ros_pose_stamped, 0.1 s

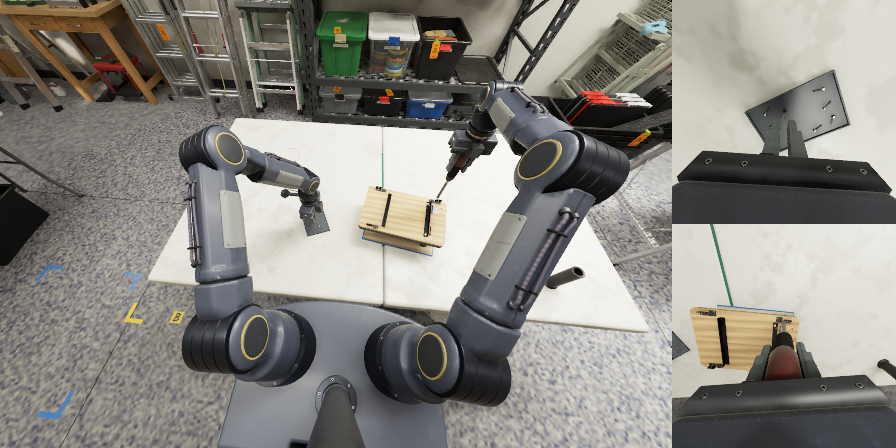R 610 -329 278, -1 1 -100, 0 -100 -1, 35. L 522 147 40, 0 0 -100, 99 -15 0, 10. Base. Camera 43 6 798, 52 5 -85, 10 -100 0
right_pose: {position: {x: 0.6099, y: -0.3292, z: 0.2779}, orientation: {x: -1.000, y: 0.002, z: 0.004, w: 0.004}}
right_gripper: {position: 0.0346}
left_pose: {position: {x: 0.5222, y: 0.1474, z: 0.0396}, orientation: {x: 0.757, y: 0.654, z: -0.001, w: 0.000}}
left_gripper: {position: 0.0096}
base: {forward: 0.0000, left: 0.0000, turn_left: 0.000}

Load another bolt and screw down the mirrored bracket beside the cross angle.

right_pose: {position: {x: 0.6064, y: -0.3311, z: 0.2760}, orientation: {x: -1.000, y: 0.002, z: 0.007, w: 0.004}}
right_gripper: {position: 0.0003}
left_pose: {position: {x: 0.5220, y: 0.1480, z: 0.0309}, orientation: {x: 0.757, y: 0.654, z: -0.001, w: 0.000}}
left_gripper: {position: 0.0098}
base: {forward: 0.0000, left: 0.0001, turn_left: 0.000}
